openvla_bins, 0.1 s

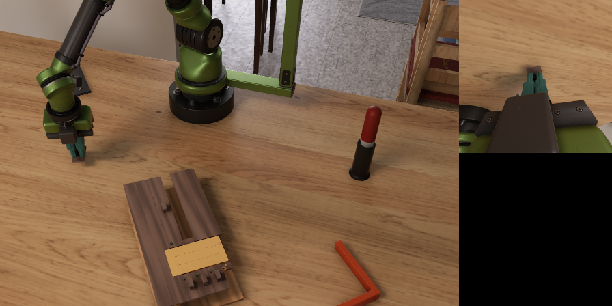R -345 -8 1204, -4 60 80, -99 9 -11, 7. Camera 856, 1 -74 -68

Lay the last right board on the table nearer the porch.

134 134 123 130 113 114 1
